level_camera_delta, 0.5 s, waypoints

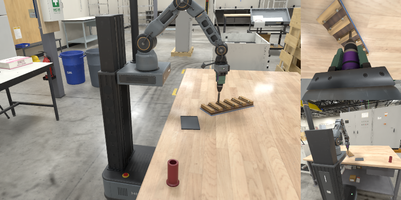R 404 446 1354, 5 100 0, -2 0 100, 36. Base. Camera 616, -1 38 92, 100 3 0

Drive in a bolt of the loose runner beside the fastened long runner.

R501503500500500500489 B500500500
